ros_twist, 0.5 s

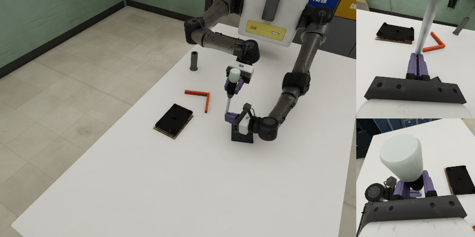R 687 31 254, 91 -1 -42, -1 -100 0, 31. L 690 44 96, -10 -97 -22, -99 10 0, 2. Base. Camera 1404 203 865, -58 -33 -74, -50 87 0

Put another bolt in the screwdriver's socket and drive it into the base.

right_twist: {linear: {x: -0.003, y: -0.001, z: -0.007}, angular: {x: 0.00, y: -0.01, z: 0.00}}
right_gripper: {position: 0.000}
left_twist: {linear: {x: 0.000, y: 0.000, z: 0.000}, angular: {x: 0.00, y: 0.00, z: 0.00}}
left_gripper: {position: 0.005}
cmd_vel: {linear: {x: 0.000, y: 0.000}, angular: {z: 0.000}}
